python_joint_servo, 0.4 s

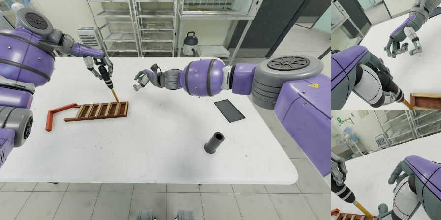R joints 116 16 -109 75 28 -4 136, 630 154 905, -9 87 -49, 99 11 0, 28, tips 16 17 107, 16 77 107, 6 43 74, -10 40 66. L joints 92 38 -23 67 79 -92 -40, 621 268 960, -2 -11 -99, -58 81 -8, 22, tips 15 -25 125, 24 -62 125, 6 -61 126, -10 -43 56. Torso joints 361. Base. Head 0 50. Camera 183 0 1236, 64 0 -77, 0 -100 0
right.servo_j([2.033, 0.276, -1.902, 1.305, 0.489, -0.078, 2.371])
right.gripper.move(0.028)
right.move_thumb(0.016, 0.017, 0.107)
right.move_index(0.016, 0.077, 0.107)
right.move_middle(0.006, 0.043, 0.074)
right.move_ring(-0.010, 0.040, 0.066)
left.servo_j([1.609, 0.660, -0.407, 1.169, 1.372, -1.608, -0.703])
left.gripper.move(0.022)
left.move_thumb(0.015, -0.025, 0.125)
left.move_index(0.024, -0.062, 0.125)
left.move_middle(0.006, -0.061, 0.126)
left.move_ring(-0.010, -0.043, 0.056)
torso.move(0.361)
base.move(0.000, 0.000, 0.000)
head.move(0.000, 0.873)

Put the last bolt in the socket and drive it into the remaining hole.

right.gripper.move(0.029)
right.move_ring(-0.010, 0.040, 0.065)
left.servo_j([1.600, 0.660, -0.406, 1.169, 1.371, -1.601, -0.708])
left.gripper.move(0.007)
left.move_thumb(0.017, -0.047, 0.118)
left.move_index(0.023, -0.053, 0.122)
left.move_middle(0.006, -0.051, 0.121)
